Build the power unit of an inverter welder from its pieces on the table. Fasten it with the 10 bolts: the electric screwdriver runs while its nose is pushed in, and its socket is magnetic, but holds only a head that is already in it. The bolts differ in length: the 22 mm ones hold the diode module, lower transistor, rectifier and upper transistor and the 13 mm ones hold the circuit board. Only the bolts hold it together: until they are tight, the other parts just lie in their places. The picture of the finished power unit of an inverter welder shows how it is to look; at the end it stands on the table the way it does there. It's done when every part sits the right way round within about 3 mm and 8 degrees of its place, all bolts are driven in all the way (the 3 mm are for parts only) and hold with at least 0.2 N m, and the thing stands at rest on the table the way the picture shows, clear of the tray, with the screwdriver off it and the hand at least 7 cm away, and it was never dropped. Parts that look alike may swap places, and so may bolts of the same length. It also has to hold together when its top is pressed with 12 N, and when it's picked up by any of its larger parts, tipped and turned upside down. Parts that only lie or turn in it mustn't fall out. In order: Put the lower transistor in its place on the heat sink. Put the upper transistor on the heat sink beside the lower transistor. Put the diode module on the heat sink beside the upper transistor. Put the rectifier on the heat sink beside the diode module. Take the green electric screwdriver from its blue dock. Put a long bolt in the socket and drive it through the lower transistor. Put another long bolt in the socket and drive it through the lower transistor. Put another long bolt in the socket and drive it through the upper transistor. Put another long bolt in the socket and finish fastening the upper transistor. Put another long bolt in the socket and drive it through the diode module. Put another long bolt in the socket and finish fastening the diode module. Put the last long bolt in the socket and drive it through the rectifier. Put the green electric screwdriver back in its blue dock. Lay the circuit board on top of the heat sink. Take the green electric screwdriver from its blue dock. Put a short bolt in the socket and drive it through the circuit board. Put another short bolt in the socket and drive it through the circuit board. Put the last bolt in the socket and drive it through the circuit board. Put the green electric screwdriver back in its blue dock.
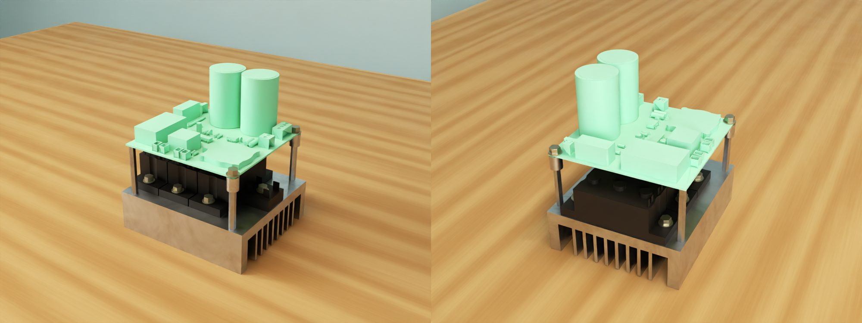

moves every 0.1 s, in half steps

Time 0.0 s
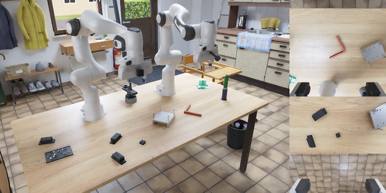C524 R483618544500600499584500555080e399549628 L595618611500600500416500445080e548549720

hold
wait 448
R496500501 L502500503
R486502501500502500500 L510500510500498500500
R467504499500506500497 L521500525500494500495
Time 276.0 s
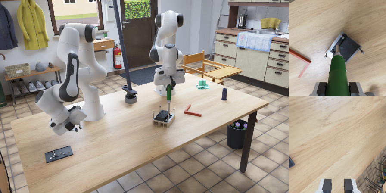C524 R397678523548585521584449518017e397554599 L534650593500600498401500485030e545552703

R410528472449436533500
R418536476455434533500
R422546478461432534503
R437562482467434537500
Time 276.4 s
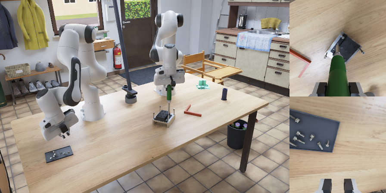C524 R380686518518598508569482570017e397555597 L534650593500600498401500485030e545552703

R451572484473438535500e536526444
R470576490483454528500
R484568495490474517503
R494552499494488509503
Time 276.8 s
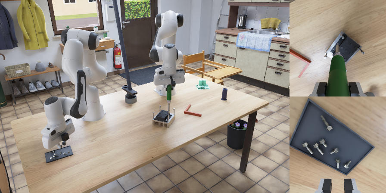C524 R374701516501600500547500588020e403561585 L534650593500600498401500485030e545552703

R500534500498496504503 L500498500
R501518502500500503495
hold
hold
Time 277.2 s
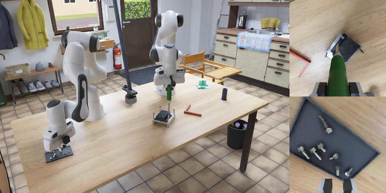C524 R374704517499600499546501589015e404564581 L534650593500600498401500485030e545552703

hold
hold
hold
hold
hold
hold
hold
hold
R500500500
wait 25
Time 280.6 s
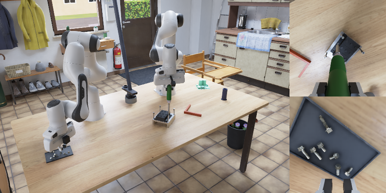C524 R374704517499600499546501589015e404564581 L534650593500600498401500485030e545552703

hold
hold
hold
hold
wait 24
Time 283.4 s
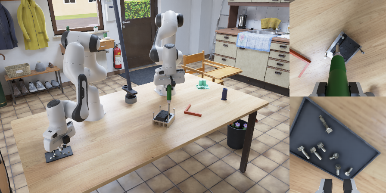C524 R374704517499600499546501589015e404564581 L534650593500600498401500485030e545552703

hold
hold
hold
hold
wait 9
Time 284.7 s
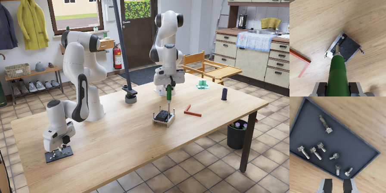C524 R374704517499600499546501589015e404564581 L534650593500600498401500485030e545552703

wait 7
R500502500 L500500500
R500510500 L500504500
R501520502500502500500 L498510501
R501524502 L498510501
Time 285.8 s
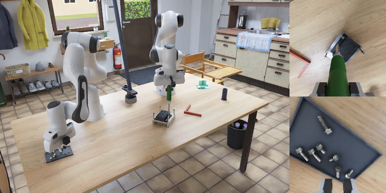C524 R374706517499600499547501588015e404565579 L534651593500600498401500485030e546552703

R500524500 L500510500
R498518501 L499506498
R501514502 L499504498
R502510499 L499502498
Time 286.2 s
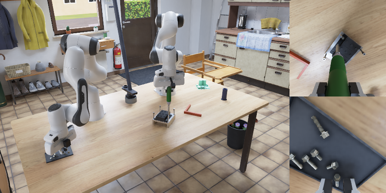C524 R374710517499600499547501588015e404568576 L534653593500600498401500485030e546553702

R500510500 L500504500
R498508501
R500506500 L500502503
R500504500 L500504503
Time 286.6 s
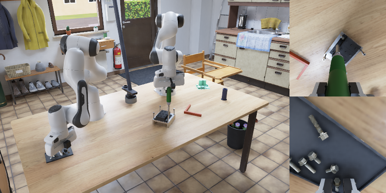C524 R374712517499600499547501588015e404569574 L533654593500600498401500485030e546553702

R499504498 L500504500
L500504500
hold
L500500500
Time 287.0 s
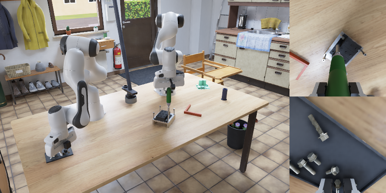C524 R374713517499600499547501588015e404569574 L533655593500600498401500485030e546553701

hold
R498500501500500500495
hold
hold
R502500499500500500497
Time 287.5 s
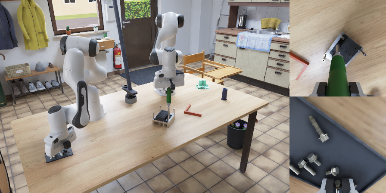C524 R373713517499600499547501588011e404569574 L533655593500600498401500485030e546553701

hold
R500500500500500500497
R498494501
R501486502
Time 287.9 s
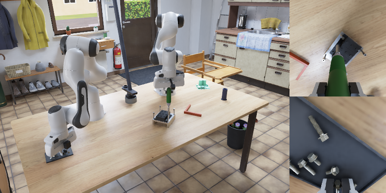C524 R373712517499600499547501588011e404569574 L533655593500600498401500485030e546553701

R505480494
R512480479
R518486464
R523492453
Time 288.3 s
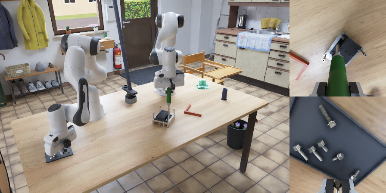C524 R376708512499600499547501588011e405568576 L533655593500600498401500485030e546553701

R521502457
R513508468
R509512481
R504516492
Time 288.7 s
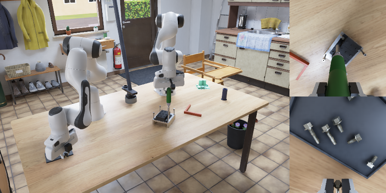C524 R379709506499600500547501588011e408571573 L533655593500600498401500485030e546553701

R502518499
R500514500
R499508498
R500504500
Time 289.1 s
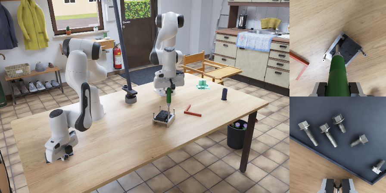C524 R379713505499600499547501588011e407573571 L533655593500600498401500485030e546553701

R501504502
hold
R500502500500500500504
R500500500
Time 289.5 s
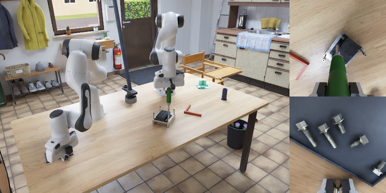C524 R379713505499600499547501588011e407573570 L533655593500600498401500485030e546553701

hold
hold
R500494500
R499484498
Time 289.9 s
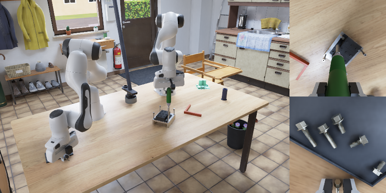C524 R379713505499600499547501588015e407573571 L533655593500600498401500485030e546553701

R505474496
R511468494
R517472492500500500495
R518482491
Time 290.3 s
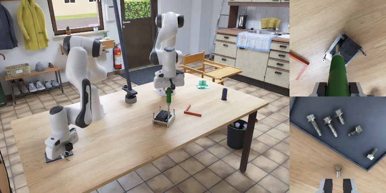C524 R381707504499600499547501588015e408569575 L533655593500600498401500485030e546553701

R512492493
R505496496
hold
hold
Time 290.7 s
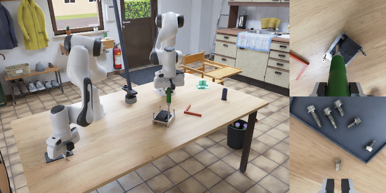C524 R383706503499600499547501588010e409569575 L533655593500600498401500485030e546553701

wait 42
R500504500 L500500500
R500514500 L500502500
R501522502 L500504500
R501522502 L500504500
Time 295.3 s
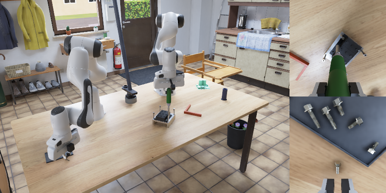C524 R383708503499600499547501588010e409570573 L533656593500600498401500485030e546553701

R502520499e508514487 L500504500
R502516499 L500506500
R500514500 L500508500
R499510498 L500508500
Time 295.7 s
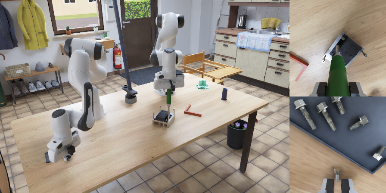C524 R383712503499600499547501588010e410573571 L533658593500600498401500485030e547553700

R498510501 L500508500
R498506501 L500508500
R498504501 L500510500
R500504500
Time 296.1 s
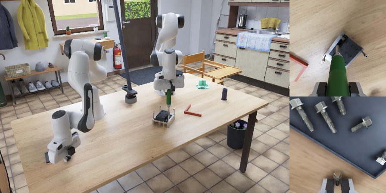C524 R383713503499600499547501588010e410574570 L533658593500600498401500485030e547554699

R500504500 L501510502
hold
L501510502
hold
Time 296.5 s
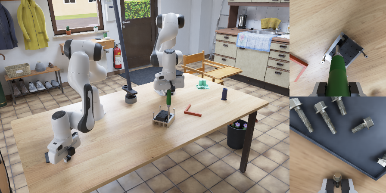C524 R383714503499600499547501588010e410574570 L533659593500600498401499485030e547554699

R500500500500500500497
hold
hold
R500500500500500500497
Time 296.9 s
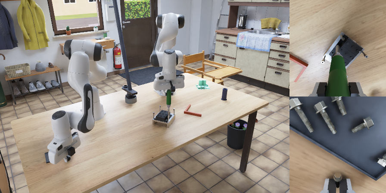C524 R383714503499600499547501588005e410574570 L533659593500600498401499485030e547554699

hold
hold
R500500500500500500505
L500508500
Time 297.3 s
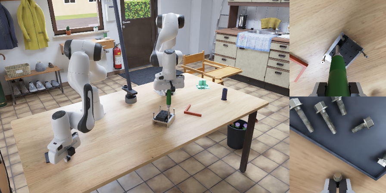C524 R383714503499600499547501588004e410574570 L533659593500600498401499485030e547554699

L500510500
hold
hold
L500508503
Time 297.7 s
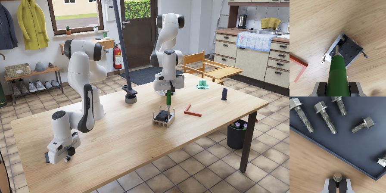C524 R383714503499600499547501588004e410574570 L533659593500600498401500485030e547554699

hold
hold
hold
L501510502
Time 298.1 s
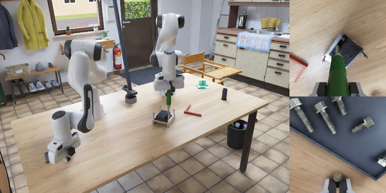C524 R383714503499600499547501588004e410574570 L533659593500600498401500485030e547554699

hold
hold
hold
hold
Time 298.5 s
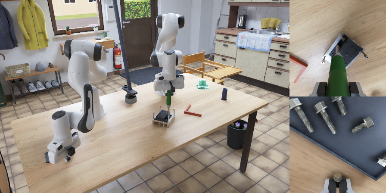C524 R383714503499600499547501588004e410574570 L533660593500600498401500485030e547554699

L501508502
hold
L501508502
hold
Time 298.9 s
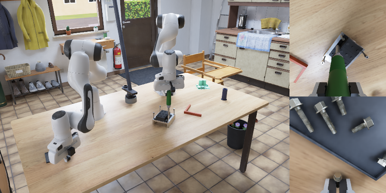C524 R383714503499600499547501588004e410574570 L533660593500600498401499485030e547554699

L501510502
hold
L500508500
hold
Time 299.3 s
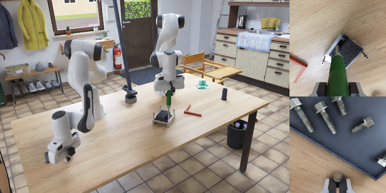C524 R383714503499600499547501588004e410574570 L533660593500600498401499485030e547554698

hold
L500510503
hold
hold
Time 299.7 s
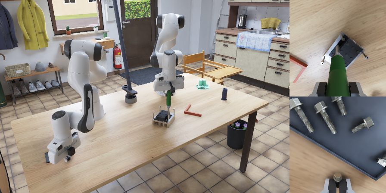C524 R383714503499600499547501588004e410574570 L533660593500600498401500485030e547554698

L501508502
hold
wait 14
R500498500
R500486500 L501502502
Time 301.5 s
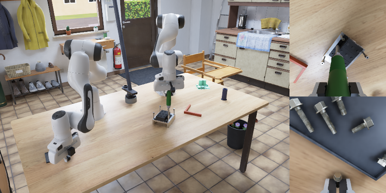C524 R383714503499600499547501588004e410574570 L533660593500600498401500485030e547554698

R501472502502502499500 L501492502
R504454502502506496500 L500480503
R509442506504514492500 L500466503
R529426516510532483500 L500446500
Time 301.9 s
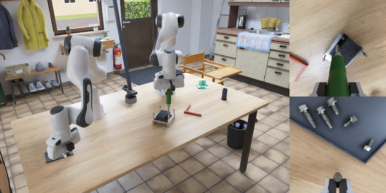C524 R384705504502600500552498585004e409568576 L533656593500600497401500485030e546553701

R552420526518548474500 L500438497
R573428535525556469500 L494428492
R587444540531560467500 L486418481
R598456545535558469500 L472412469
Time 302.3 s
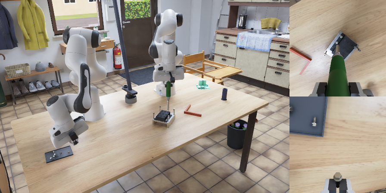C524 R399690511526596511579473555004e405559589 L532641591500600498401500485030e545552706

R602464547537556470500 L459414458
R603472548541552472500 L450424445
R603478548544550475500 L445438436
R603482548545546477500 L439454428
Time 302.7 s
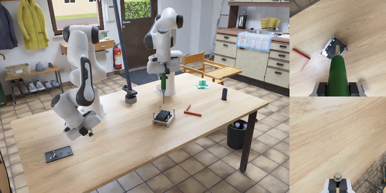C524 R420684521550584521584447508004e404556594 L522625580500600498401500485030e545554698

R601484549546542478500 L432468426
R601488549549538481500 L436492428
R603490551550536483500 L448510437
R604492550550532483500 L466530458
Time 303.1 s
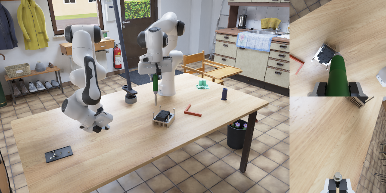C524 R442681532568567530573442463004e406556596 L509622565500600499401500485030e545563681

R605494547550530483500 L483536480
R606498549549526486500 L495532494
R604500550549524486500 L500522500
R603500551548520487500 L503510500
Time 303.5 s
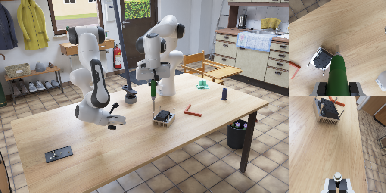C524 R465680543581547535556455430004e412558593 L507629562500600498401500485030e544565677

R601498549549518489500
R601498549547514490500
R601500549543512491500e546520488
R599502549540510490500
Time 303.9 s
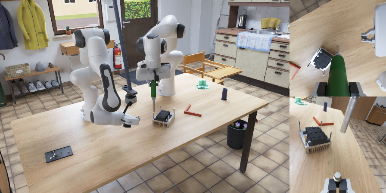C524 R487679553588528538545479413004e420561591 L507630563500600498401500485030e544565677

R593502545537508493500
R581502539528506494500
R565502531519504496500
R543504521513502498500
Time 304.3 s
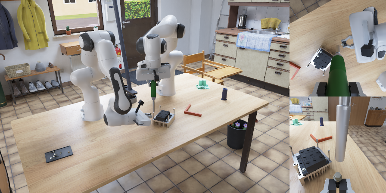C524 R504679562591515539540497408004e427565589 L507630563500600498401500485030e544565677

R526504511509502498500
R512504506
hold
R500500500
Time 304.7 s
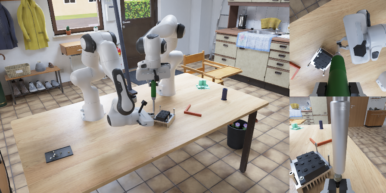C524 R508680564591513539539500408004e429566589 L507630563500600498401500485030e544565677

hold
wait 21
R499492498
R499486498
R498484497
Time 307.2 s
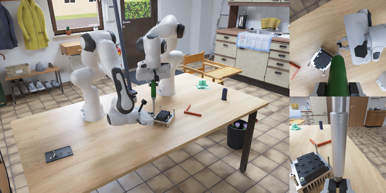C524 R507678563591513539539500408004e428565590 L507630563500600498401500485030e544565677

R499488498
R500488497
R502486499
R502486499
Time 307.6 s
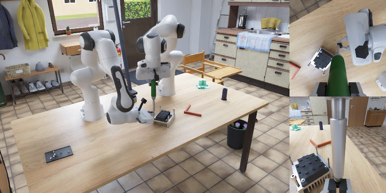C524 R507676563591514539539501408004e427564591 L507629562500600498401500485030e544565678

R502488499
hold
R499494498
R499496498
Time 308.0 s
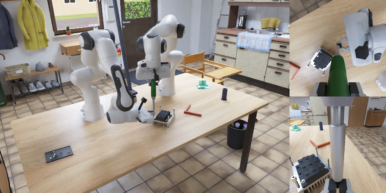C524 R507675563591513539539501408004e426563592 L507629562500600497401499485030e544565678

hold
R502496499
R501496502
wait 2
R498498501
